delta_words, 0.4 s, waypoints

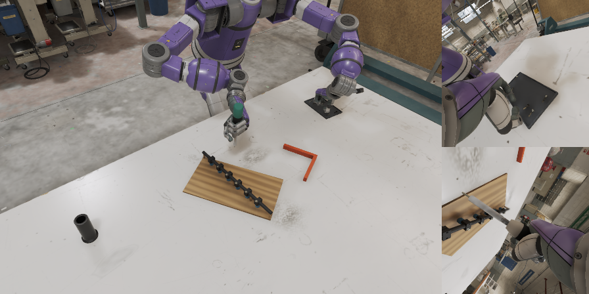R 12 657 736, -65 22 -72, 76 19 -63, 0, tips 35 64 103, 20 37 69, 5 36 68, -9 34 62. L 453 811 1091, 0 100 3, 20 3 -98, 3, tips 17 -34 106, 18 -61 108, 6 -44 74, -10 -40 66. Base. Camera 1596, 0 69 72, 100 -1 0

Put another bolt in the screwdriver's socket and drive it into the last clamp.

R left 74 up 24 away 1 tipnear 11 cw 12 tipleft 2t499501499i501509488m500507491r499510493 L down 2 tipaway 0 close 1t500499500i500501500m500500500r500500500 B500500500
